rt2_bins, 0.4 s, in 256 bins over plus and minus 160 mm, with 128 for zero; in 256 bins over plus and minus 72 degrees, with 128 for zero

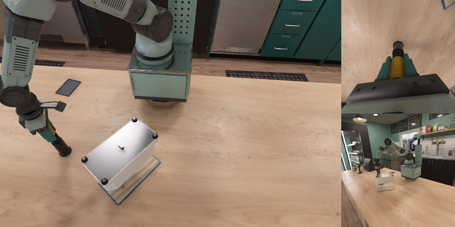R 363 -363 135, -1 0 -100, 89 46 0, 32. Camera 726 97 756, -62 -5 -78, -8 100 1

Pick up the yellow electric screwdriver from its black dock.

0 128 128 172 128 128 129 255
